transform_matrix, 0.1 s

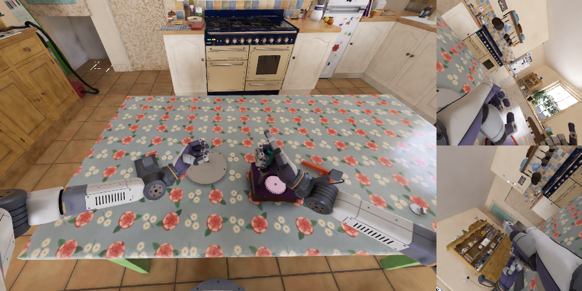R 438 -88 1020, -2 99 13, 98 0 18, 0, tips 68 94 79, 22 40 71, 5 36 67, -11 33 65, -27 36 67. L 521 28 953, 6 -98 17, -100 -6 0, 5, tips 18 -33 107, 18 -61 108, 7 -43 74, -10 -40 66, -21 -39 60. Base. Camera 129 1 1390, 69 0 -73, 0 -100 0
right matrix: -0.179 0.984 -0.020 0.438 -0.128 -0.003 0.992 -0.088 0.975 0.180 0.127 1.020; gripper: 0.000; thumb: 0.068 0.094 0.079; index: 0.022 0.040 0.071; middle: 0.005 0.036 0.067; ring: -0.011 0.033 0.065; little: -0.027 0.036 0.067
left matrix: -0.010 -0.998 0.061 0.521 0.168 -0.061 -0.984 0.028 0.986 0.001 0.168 0.953; gripper: 0.005; thumb: 0.018 -0.033 0.107; index: 0.018 -0.061 0.108; middle: 0.007 -0.043 0.074; ring: -0.010 -0.040 0.066; little: -0.021 -0.039 0.060
base: 0.000 0.000 0.000

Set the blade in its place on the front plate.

right matrix: -0.175 0.984 -0.019 0.439 -0.133 -0.004 0.991 -0.089 0.976 0.176 0.131 1.022; thumb: 0.064 0.096 0.079; index: 0.022 0.040 0.067; middle: 0.005 0.038 0.061; ring: -0.012 0.035 0.060; little: -0.027 0.037 0.063
left matrix: -0.009 -0.998 0.061 0.521 0.168 -0.062 -0.984 0.028 0.986 0.002 0.168 0.952; middle: 0.006 -0.044 0.074; little: -0.021 -0.039 0.059
